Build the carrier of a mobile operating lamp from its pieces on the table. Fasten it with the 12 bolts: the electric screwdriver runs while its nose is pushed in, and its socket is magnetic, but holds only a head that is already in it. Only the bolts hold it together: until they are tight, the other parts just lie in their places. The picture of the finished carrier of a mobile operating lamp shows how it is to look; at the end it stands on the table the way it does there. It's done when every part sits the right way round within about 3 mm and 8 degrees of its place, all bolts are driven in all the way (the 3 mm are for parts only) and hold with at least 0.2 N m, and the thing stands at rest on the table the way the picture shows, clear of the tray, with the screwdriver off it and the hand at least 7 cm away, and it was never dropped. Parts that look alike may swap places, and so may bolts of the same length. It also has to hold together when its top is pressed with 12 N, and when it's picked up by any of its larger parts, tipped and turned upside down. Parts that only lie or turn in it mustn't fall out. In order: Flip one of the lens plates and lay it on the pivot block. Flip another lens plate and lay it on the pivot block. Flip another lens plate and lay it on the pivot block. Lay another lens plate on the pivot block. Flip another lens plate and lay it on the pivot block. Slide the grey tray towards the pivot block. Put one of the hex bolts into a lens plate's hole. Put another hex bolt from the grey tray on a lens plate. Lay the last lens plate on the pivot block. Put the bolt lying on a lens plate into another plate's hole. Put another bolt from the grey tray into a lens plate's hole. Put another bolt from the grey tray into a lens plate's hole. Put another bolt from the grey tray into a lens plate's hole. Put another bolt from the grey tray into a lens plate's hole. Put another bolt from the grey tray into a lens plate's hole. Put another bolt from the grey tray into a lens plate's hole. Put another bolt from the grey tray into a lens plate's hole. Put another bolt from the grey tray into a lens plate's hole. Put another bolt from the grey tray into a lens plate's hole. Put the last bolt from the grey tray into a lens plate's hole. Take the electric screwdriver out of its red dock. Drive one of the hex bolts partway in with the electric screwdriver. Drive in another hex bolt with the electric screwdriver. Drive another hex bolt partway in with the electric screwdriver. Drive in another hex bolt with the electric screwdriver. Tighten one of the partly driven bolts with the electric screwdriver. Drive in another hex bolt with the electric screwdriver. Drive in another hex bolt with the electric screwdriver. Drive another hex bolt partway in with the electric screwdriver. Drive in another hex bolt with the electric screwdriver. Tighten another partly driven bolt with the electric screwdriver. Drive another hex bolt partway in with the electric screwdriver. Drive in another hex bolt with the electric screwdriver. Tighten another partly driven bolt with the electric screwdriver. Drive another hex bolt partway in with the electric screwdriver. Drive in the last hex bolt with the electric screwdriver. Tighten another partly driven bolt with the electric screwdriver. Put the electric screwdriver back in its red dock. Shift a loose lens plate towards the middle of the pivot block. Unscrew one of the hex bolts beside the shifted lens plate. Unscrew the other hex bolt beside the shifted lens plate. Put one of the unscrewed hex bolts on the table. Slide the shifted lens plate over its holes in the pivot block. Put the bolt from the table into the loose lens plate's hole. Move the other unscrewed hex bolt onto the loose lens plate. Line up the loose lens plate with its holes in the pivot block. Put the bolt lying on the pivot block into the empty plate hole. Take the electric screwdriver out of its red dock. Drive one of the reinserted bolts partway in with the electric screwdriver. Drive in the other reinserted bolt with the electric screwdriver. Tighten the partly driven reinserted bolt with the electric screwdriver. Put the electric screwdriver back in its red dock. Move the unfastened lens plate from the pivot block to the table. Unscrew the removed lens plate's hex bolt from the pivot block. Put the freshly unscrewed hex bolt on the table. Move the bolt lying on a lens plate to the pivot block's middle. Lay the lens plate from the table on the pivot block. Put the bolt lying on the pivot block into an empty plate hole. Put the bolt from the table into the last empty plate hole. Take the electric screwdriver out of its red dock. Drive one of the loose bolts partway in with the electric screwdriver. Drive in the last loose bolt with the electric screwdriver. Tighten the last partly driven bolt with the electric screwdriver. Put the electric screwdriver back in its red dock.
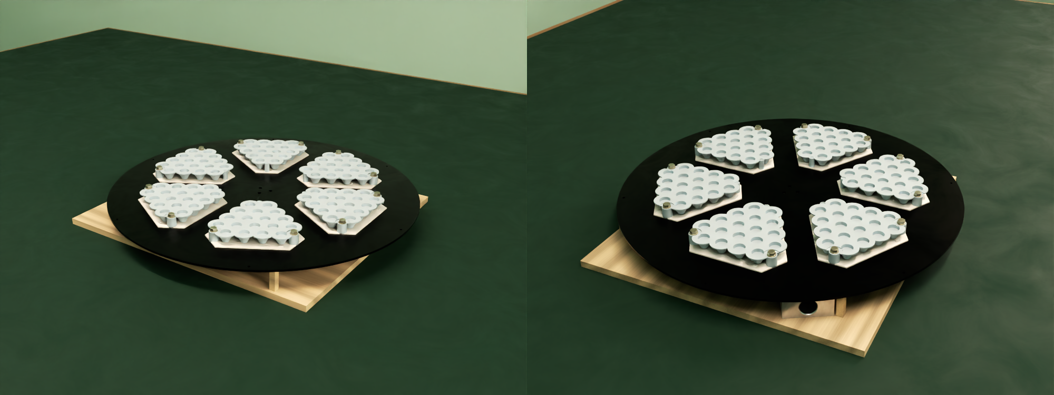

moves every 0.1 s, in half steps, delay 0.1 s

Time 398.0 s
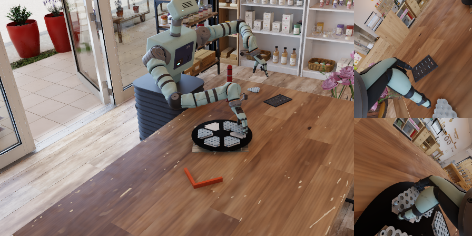C529 R567740644502600495524495403070t513499605i518583606m503581605e484707669 L617717764500600501432499573061t513511603i513411604m505464562e596668857

R497496500499500499500
hold
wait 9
R497498500
R497500500500500503500
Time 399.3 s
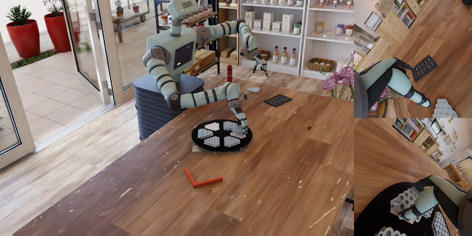C529 R567740643502600494524494403070t513499605i518583606m503581605e484707668 L617717764500600501432499573061t513511603i513411604m505464562e596668857

R496502501499500507500t501501500
R494504500500500508500
R496506499500500508500
R497506500t500502500m500498500
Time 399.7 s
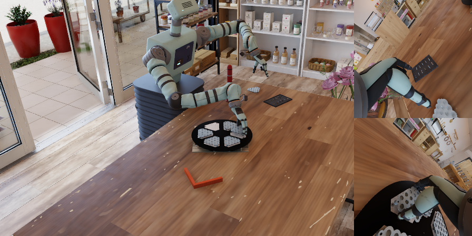C529 R566741643497600494525495403070t513499605i518583606m503581605e486707669 L617717764500600501432499573061t513511603i513411604m505464562e596668857

R496506501
R496506501t499502500
R497506500i500499500
R497508500m500497500
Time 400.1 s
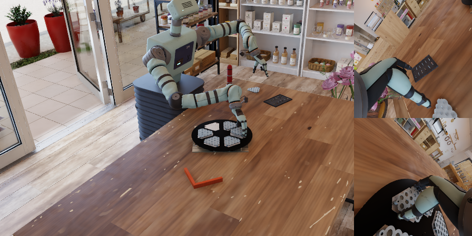C529 R566743643496600494525495403070t513500605i518583606m503581605e486708670 L617717764500600501432499573061t513511603i513411604m505464562e596668857

R496508501
R497496500t500503500
R497496500
hold
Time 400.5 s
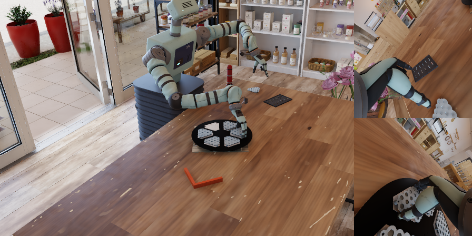C529 R566744643496600494525495403069t513500604i518582606m503581605e486708670 L617717764500600501432499573061t513511603i513411604m505464562e596668857

hold
hold
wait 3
Rt500501500m500499500
R499496501t500499500m500501500
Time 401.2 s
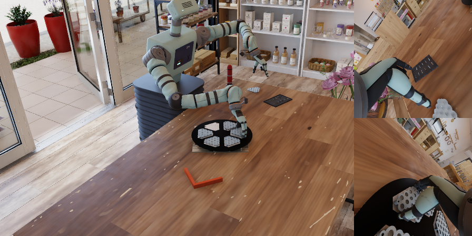C529 R566744643496600494525495403069t513500604i518582606m503581605e486708670 L617717764500600501432499573061t513511603i513411604m505464562e596668857

R499494501i500501500
Rt500498500i500502500m500502500
Rt500498500i500503500m500502500
Rt500497500i500503499m500504500
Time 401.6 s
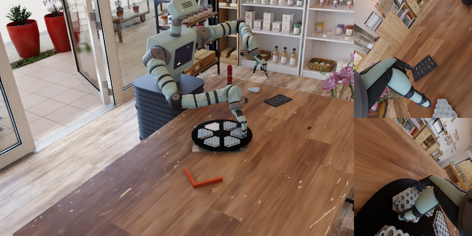C529 R566744643496600494525495403073t513498604i518585606m503583605e486708670 L617717764500600501432499573061t513511603i513411604m505464562e596668857

Rt500491499i500503499m500507500
Ri500504499
R497494500t500495499
hold
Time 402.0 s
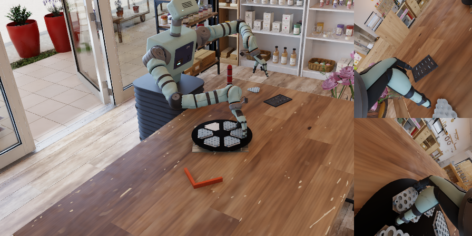C529 R566744643496600494525495403081t513489603i518588605m503589605e486708670 L617717764500600501432499573061t513511603i513411604m505464562e596668857

hold
R499496499
hold
R497496500
hold
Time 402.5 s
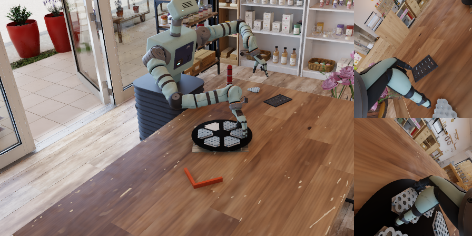C529 R566743643496600494525495403081t513490603i518589604m503589605e486708669 L617717764500600501432499573061t513511603i513411604m505464562e596668857

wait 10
R499494501
R499488501
R499474501
R499458501500498500500
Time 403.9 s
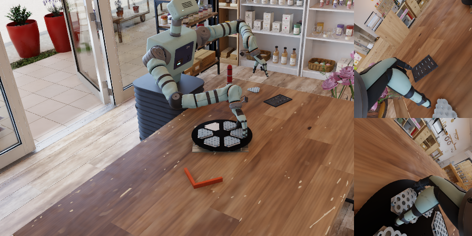C529 R566741643496600494525495403081t513490603i518589604m503589605e486707669 L617717764500600501432499573061t513511603i513411604m505464562e596668857

R489448506500492500500
R479446513501484499500
R467454521501476499500
R456466526503468500500
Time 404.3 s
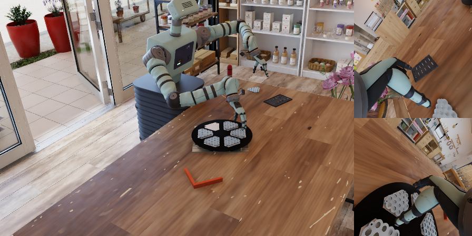C529 R562730646497600494536495407081t513490603i518589604m503589605e481706666 L617717764500600501432499573061t513511603i513411604m505464562e596668857

R453474529504464499500
R453476529504464499500e438490480
R454476531504464499500
R456474532504462499500
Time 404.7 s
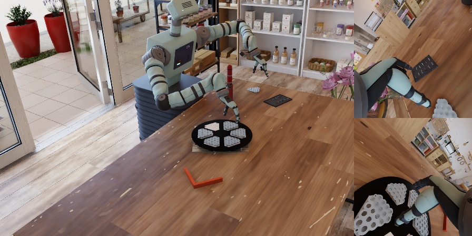C529 R552725652500600495560496420081t513489603i518589604m503589605e466704662 L617717764500600501432499573061t513511603i513411604m505464562e596668857

R453474532504462501500
R450474532504464501500
R453476532504464499500
R456476529504464499500
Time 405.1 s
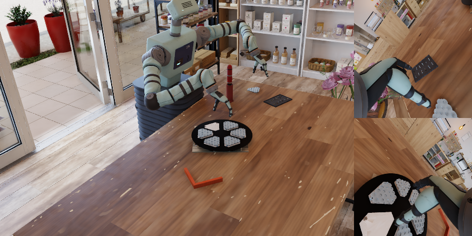C529 R541720659502600497580497440081t513490603i518589604m503589605e453701659 L617717764500600501432499573061t513511603i513411604m505464562e596668857

R464480524503472500500
R476486518503480500500
R487492510
R496496504
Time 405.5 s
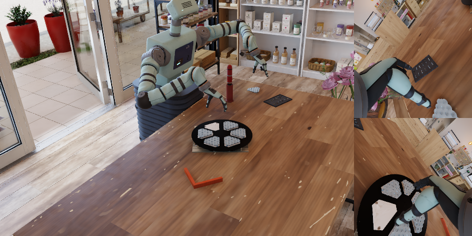C529 R536717663502600499589497454081t513490603i518589604m503589605e446699659 L617717764500600501432499573061t513511603i513411604m505464562e596668856

R497498503501498501500
hold
R499496501
hold
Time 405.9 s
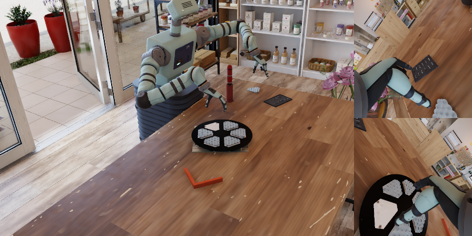C529 R535717663502600500589498454081t513490603i518589604m503589605e446699659 L617717764500600501432499573061t513511603i513411604m505464562e596668856

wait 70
Li500499500m500500501
Lt500505498i501493497m499497509
Lt499512494i503486492m498480528
Lt500517489i504481488m498448533
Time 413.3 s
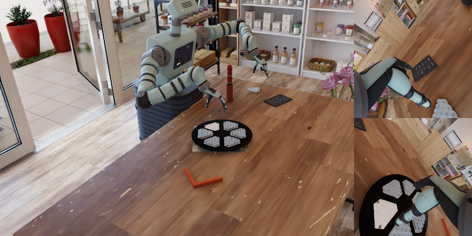C529 R536717663502600500589498454081t513490603i518589604m503589605e446699659 L617717764500600501432499573069t513515601i514406601m504460573e596668856

Lt498516488i504485489m499436521
Lt500510491i503490492m500443501
hold
hold
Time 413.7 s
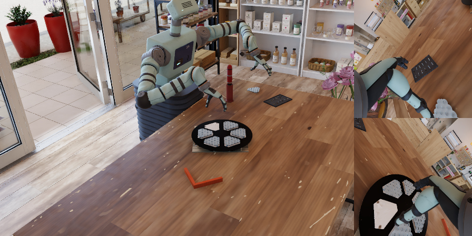C529 R536717663502600500589498454081t513490603i518589604m503589605e446699659 L617717764500600501432499573081t512531590i518390590m503394593e596668856

Lt501501499m500496498
hold
Lt500499501i500502502m500500501
L503502497t500496504i500506505m500505504
L509512489500502500500i500506505
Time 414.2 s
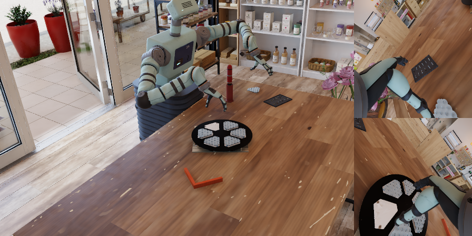C529 R535717663502600500589498454081t513490603i518589604m503589605e446699659 L617718764500600501432499573081t513530591i518391592m504391592e597668856

L519524476500504500500t500496503i500507505m500505504
L533536465500506500500t500497502i500505503m500505504
L539544457499508499500
L540550452499508499500t500498501
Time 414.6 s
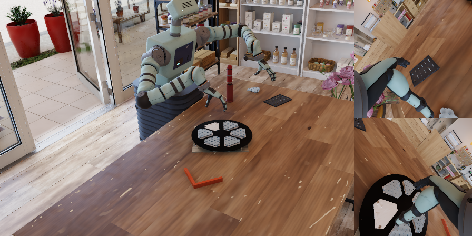C529 R536717663502600500589498454081t513490603i518589604m503589605e446699659 L624726756499600502436498576081t513526594i518399596m504397597e599676849

L542552454499506499500t500498502
L543554455499508499500t500497502
L541550457499508499500t500499501i500502501m500502501
L540544458500506497500t500490505i500509504m500506502
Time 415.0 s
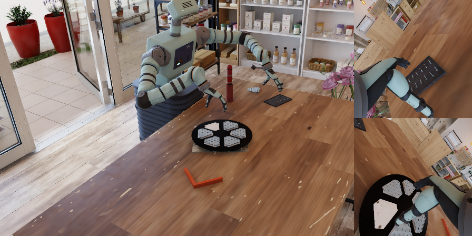C529 R536717663502600500589498454081t513490603i518589604m503589605e446698659 L633738746499600502440498580081t513523596i518399597m504398598e601686837

L533532468499504496500t501480508i499515506m500509503
L521520479497504497500t500501499i500497499m500498499
L511510489499502499500i500492497
Lm500494498
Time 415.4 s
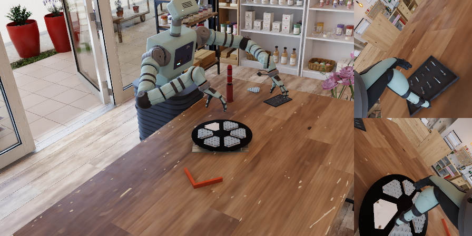C529 R536717663502600500589498454081t513490603i518589604m503589605e446698659 L639744740499600501443498582081t513517599i518402599m504400599e601690830

hold
hold
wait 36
L499498501t500498502i500504502m500503502
L497502500t500495503m500501500
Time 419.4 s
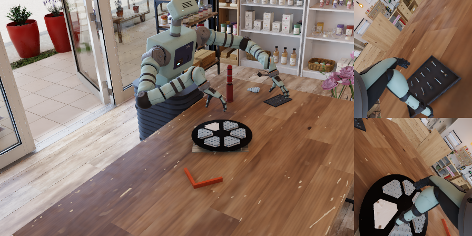C529 R535717663502600500589498454081t513490603i518589604m503589605e446698659 L639744740500600501442499582081t513523596i518399597m504398598e601690830

L497506497500502500500t501485506i500512504m500505501
L497512497t501472508i499519506m500510502
L497514497t502468506i499521505m500511502
L499512499t501475503i500515503m500508502
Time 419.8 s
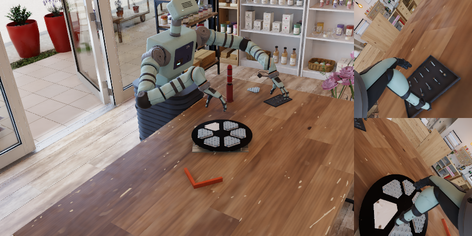C529 R535717663502600500589498454081t513490603i518589604m503589605e446698659 L639747739500600501443499582081t513504603i517414603m504406600e601692829

L500508500499502499500t501520495i501485496m500495501
Lt499529494m500491500
hold
Lt499512495
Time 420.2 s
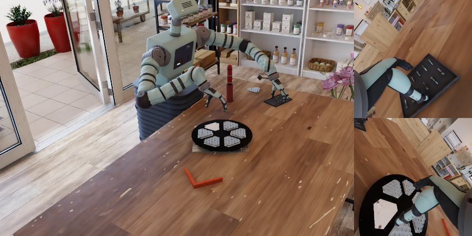C529 R536717663502600500589498454081t513490603i518589604m503589605e446698659 L639749739500600501444499583081t514512602i518406601m504403601e601693828

Li500498499
hold
hold
L499500501
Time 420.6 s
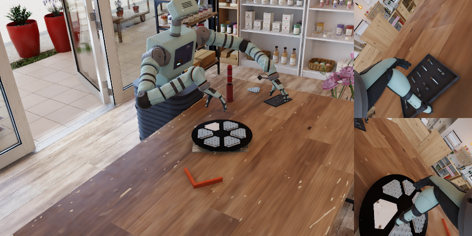C529 R535717663502600500589498454081t513490603i518589604m503589605e446698659 L639749739500600501444499583081t513519598i518402599m504402601e601693828

L497502500
L496504501
L497506503
L497508503
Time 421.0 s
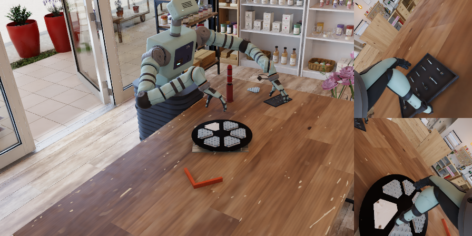C529 R535717663502600500589498454081t513490603i518589604m503589605e446698659 L639750739500600501444499583081t513519598i518402599m504402601e600693828

L499508501
L500508503
L500508503
L499506501
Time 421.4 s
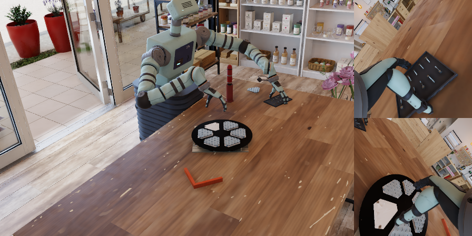C529 R535717663502600500589498454081t513490603i518589604m503589605e446698659 L639752739501600501444500583081t513519598i518402599m504402600e600695828

L499496501
hold
Lm500501500
hold
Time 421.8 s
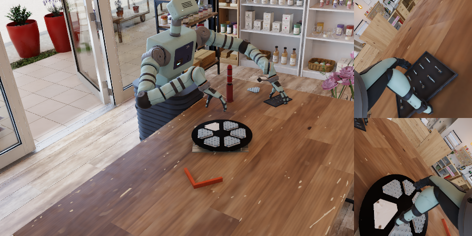C529 R536717663502600500589498454081t513490603i518589604m503589605e446699659 L639752739500600501444500583081t513519598i518402599m504402600e600695828

hold
hold
hold
L499496501t500496503i500506504m500505503
L499494501t500490505m500510505
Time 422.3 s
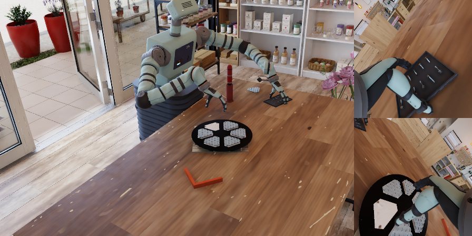C529 R535717663502600500589498454081t513490603i518589604m503589605e446698659 L639752739500600501444500583081t513519599i518403600m504402601e600694828

L499494501t500490505i500508504
Lt500496502i500507503m500506503
Lt500499500i500503501m500506502
Lt500491503i500506502m500502500
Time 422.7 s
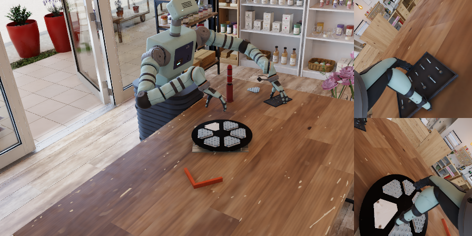C529 R535717663502600500589498454081t513490603i518589604m503589605e446699659 L639751739501600500444500583081t513515602i518409603m504408604e600694828

Lt500481504i499511503m500505500
Lt500473505i499515504m500507501
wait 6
Lt501479504i500512503m500505500
Lt501483504i500510503m500503500
Lt501486503i500508502m500502500
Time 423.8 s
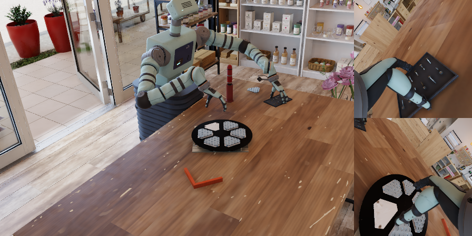C529 R535717663502600500589498454081t513490603i518589604m503589605e446699659 L639751739500600501444500583081t513514602i518410604m504409604e600694828

Lt501489503i500505502m500501500
Lt500491502i500504501m499500500
Lt500493502i500503501
Lt500495502i500503501m499500500
Li500503501
Lt500494502m501500500
Lt500486504i500507503m501503501
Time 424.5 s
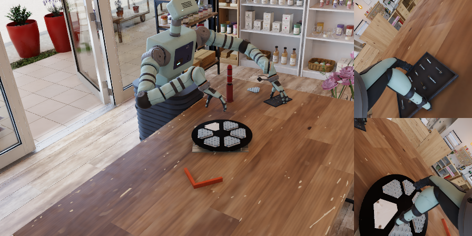C529 R535717663502600500589498454081t513490603i518589604m503589605e446699659 L639751739500600501444500583081t513514602i518409604m503409604e600694828

Lt500478504i500512503m501506501
Lt501474505i500515504m500507501
Lm500507501
Li499516504m500508501
hold
Lm500507501
hold
hold
hold
hold
hold
Li500515504
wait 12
L500502500500502500500
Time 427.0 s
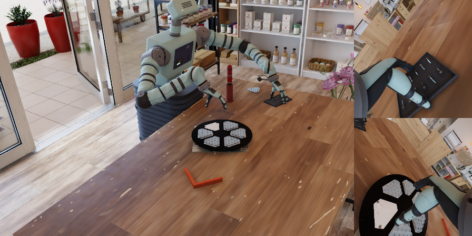C529 R535717663502600500589498454081t513490603i518589604m503589605e446699659 L639751739500600501444499583081t513513602i518410604m503409604e600694828

L499500499500506500500
L496500499500506500500
L496500499500508500500
L494500497500510500500t499475504
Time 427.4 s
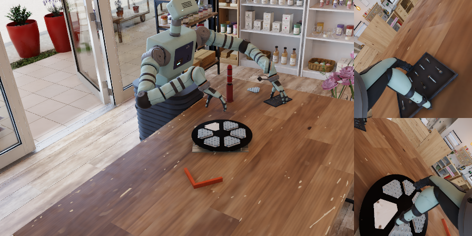C529 R536717663502600500589498454081t513490603i518589604m503589605e446699659 L639751739500600501447499585081t514513602i517410604m503410604e600694828

L492500494500512500500
L490500493500514500500t497475504i502515504
L490500493500516500500
L492502494499518499500t496478504i503513504m501504501
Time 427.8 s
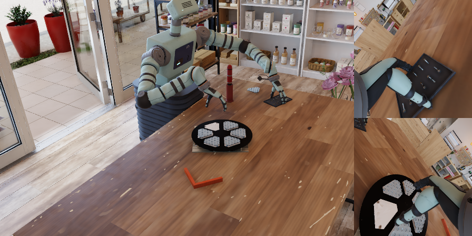C529 R535717664502600500589498454081t513490603i518589604m503589605e446699659 L638751738500600502455499589081t514513602i516410604m502411604e600694827

L492502494499520499500t496485504i504508503m501502501
L490508496500520500500t499492502i502504501m501499500
L493512499500518500500t502496501i500504501m500502501
L496512499500516500500t502497501i500501500
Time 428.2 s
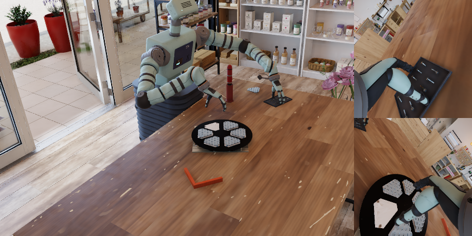C529 R535717663502600500589498454081t513490603i518589604m503589605e446699659 L636750736501600501467500594079t511506604i517416606m503412605e601693826

L493512499501516501500t501498501i501499500m500502500
L493512499501518501500t500497501i502501500
L493512496500518500500t500498501i502500500
L493512496501518501500
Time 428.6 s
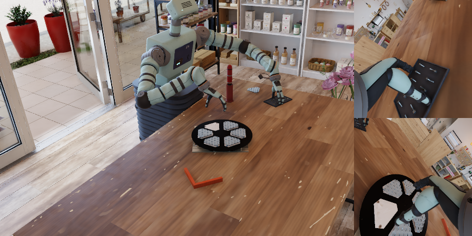C529 R535717663502600500589498454081t513490603i518589604m503589605e446699659 L635750735501600500478500598080t514508604i516416606m503414605e600694825

L492512497501518501500t499497501
L492512497501516501500t499497501i502501500
L493512499503516500500
L493510499503518500500
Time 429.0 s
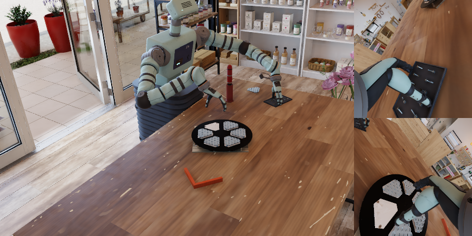C529 R535717663502600500589498454081t513490603i518589604m503589605e446699659 L634750734501600500490500600081t514510604i516414605m503414605e600695823

L492508497501518501500t498496501
L489508497501518501500i502503501
L489506497503518500500
L490506498503518500500m501500500
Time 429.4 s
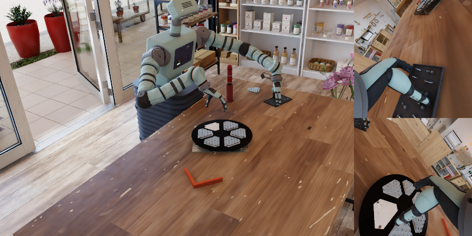C529 R536717663502600500589498454081t513490603i518589604m503589605e446699659 L633750733501600500502500600081t513507604i515412604m503413605e600696821

L490506498503518500500
L490506498503518500500
L490506498503518500500
L489506500503516500500
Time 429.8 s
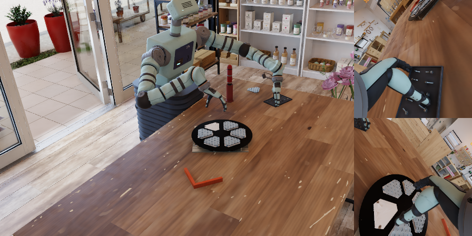C529 R536717663502600500589498454081t513490603i518589604m503589605e446698659 L633750732501600500514500599081t513507604i513411603m503413605e599697818

L489506500503516500500
L490508501503514500500
L492508500503512500500t500501500i502503502m501501501
L494506503503510500500t500499500i500504501m502502501
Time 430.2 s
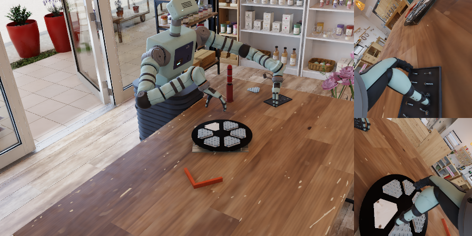C529 R535717663502600500589498454081t513490603i518589604m503589605e445698659 L631750731501600500523500597081t512508604i518413605m501411604e599698816

L494504503503508500500m502503501
L496502504503506500500t500497501i500503501
L496502504t500496501i500503501m503505501
L496502501500504500500m503504501
